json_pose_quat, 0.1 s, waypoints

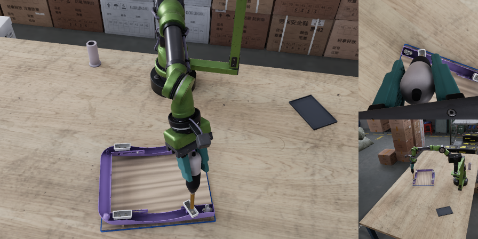R 562 165 231, 21 22 -95, 72 -70 0, 37. Camera 1114 230 961, -69 -13 -71, -18 98 0
{"arm": {"position": [0.562, 0.165, 0.231], "rotation": [0.062, -0.910, -0.385, -0.140], "gripper": 0.037}}

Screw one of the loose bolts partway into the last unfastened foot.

{"arm": {"position": [0.562, 0.166, 0.224], "rotation": [0.062, -0.910, -0.386, -0.140], "gripper": 0.000}}
